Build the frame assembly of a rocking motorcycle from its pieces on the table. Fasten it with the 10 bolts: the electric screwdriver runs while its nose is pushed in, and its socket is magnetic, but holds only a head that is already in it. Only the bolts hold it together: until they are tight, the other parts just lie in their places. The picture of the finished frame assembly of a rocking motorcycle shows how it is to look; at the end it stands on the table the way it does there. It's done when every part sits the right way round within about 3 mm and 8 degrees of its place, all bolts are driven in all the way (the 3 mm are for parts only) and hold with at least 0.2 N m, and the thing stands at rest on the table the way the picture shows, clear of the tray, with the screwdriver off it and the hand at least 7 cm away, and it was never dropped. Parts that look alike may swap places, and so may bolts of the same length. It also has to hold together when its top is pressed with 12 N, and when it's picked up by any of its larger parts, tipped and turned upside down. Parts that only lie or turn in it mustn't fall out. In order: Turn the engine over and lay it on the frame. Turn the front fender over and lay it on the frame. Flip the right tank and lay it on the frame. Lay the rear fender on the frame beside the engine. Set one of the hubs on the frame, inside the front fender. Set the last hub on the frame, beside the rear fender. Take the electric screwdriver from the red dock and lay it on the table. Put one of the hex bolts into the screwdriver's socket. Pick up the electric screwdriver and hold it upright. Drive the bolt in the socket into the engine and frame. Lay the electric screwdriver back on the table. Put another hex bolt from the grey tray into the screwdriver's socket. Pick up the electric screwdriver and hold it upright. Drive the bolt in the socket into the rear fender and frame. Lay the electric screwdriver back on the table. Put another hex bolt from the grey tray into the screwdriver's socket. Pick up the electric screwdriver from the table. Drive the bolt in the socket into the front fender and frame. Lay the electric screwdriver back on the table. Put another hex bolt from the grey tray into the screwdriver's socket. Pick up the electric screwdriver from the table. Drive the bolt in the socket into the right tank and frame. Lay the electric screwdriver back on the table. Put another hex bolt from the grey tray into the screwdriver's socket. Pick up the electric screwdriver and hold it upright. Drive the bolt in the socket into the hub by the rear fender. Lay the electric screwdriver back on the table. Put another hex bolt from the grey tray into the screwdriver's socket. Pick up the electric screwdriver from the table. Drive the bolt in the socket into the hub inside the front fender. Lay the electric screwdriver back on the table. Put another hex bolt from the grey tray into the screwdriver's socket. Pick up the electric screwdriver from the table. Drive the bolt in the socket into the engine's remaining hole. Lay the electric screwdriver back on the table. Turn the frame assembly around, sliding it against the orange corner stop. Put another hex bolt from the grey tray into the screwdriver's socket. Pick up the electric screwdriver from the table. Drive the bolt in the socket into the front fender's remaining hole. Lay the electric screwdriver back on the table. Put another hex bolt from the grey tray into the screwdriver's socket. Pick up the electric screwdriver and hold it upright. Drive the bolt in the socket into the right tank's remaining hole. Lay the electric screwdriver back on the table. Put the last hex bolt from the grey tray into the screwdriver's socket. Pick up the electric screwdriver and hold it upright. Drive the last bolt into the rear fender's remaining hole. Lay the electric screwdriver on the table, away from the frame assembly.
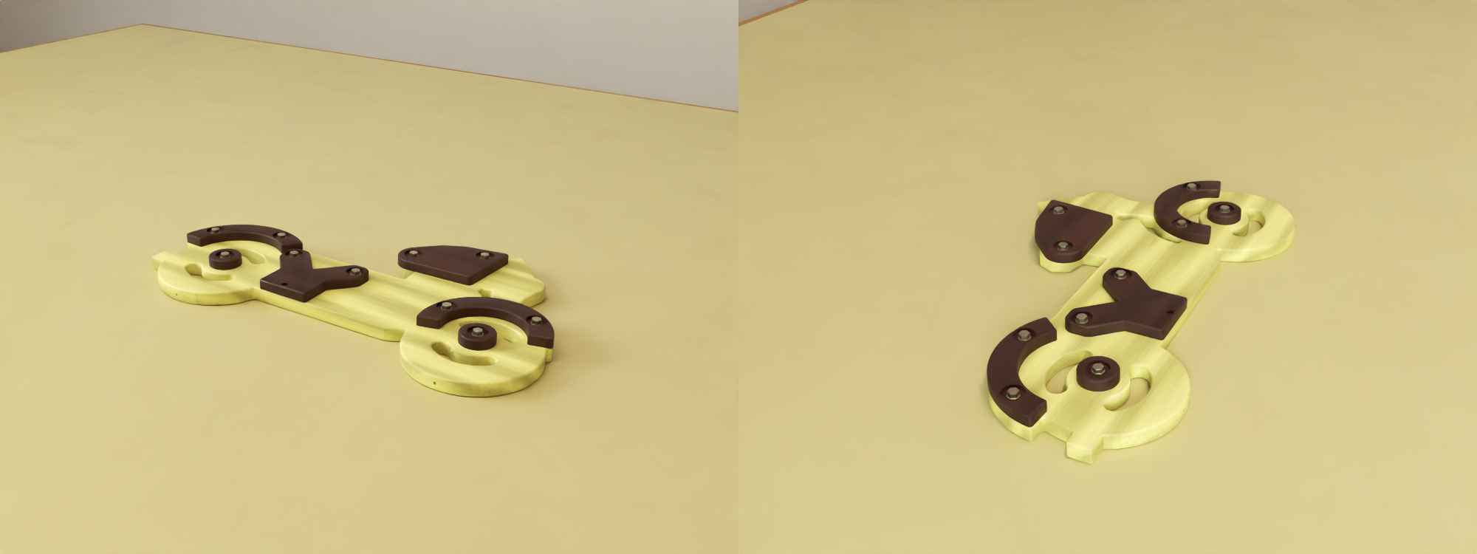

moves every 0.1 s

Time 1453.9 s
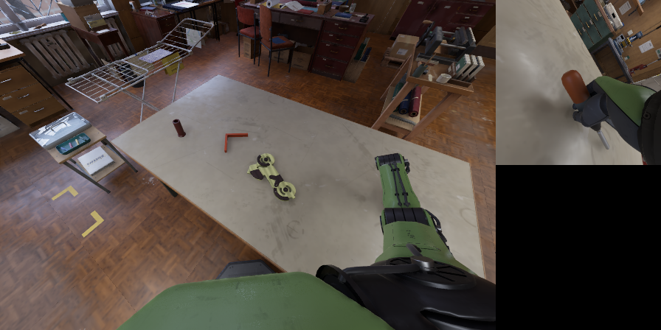C554 R653665324492596474595500469001t516546622i524563623m506560624r490545557e599601280 E495554

hold
hold
hold
hold
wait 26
R500500500500500500500t499510496i500498500m499496498
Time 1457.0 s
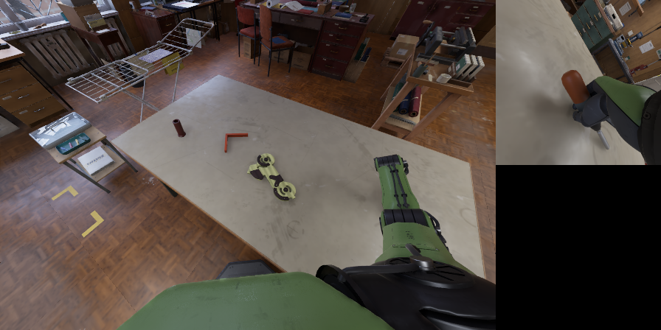C554 R653666323492596474595499469001t516546622i524563623m506560624r490545557e599601279 E495554

Rt500499500i500499500m500499500r500500501
Rt500499500i500501500m500501500r500500501
Rt500498500i500503500m500502500r500500501
Rr500500499
R500498500m500501499r500500499
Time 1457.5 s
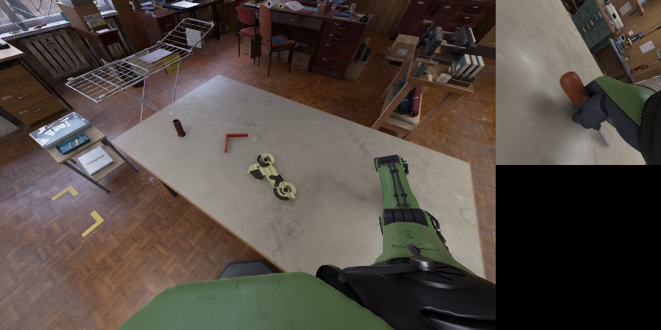C554 R653666323492596474595500469008t516542623i524565623m506564625r490545557e599601279 E495554

hold
Rt499502499
Rt499500499i500502500m500500499
Rt499499499i500503500
Rm500500499
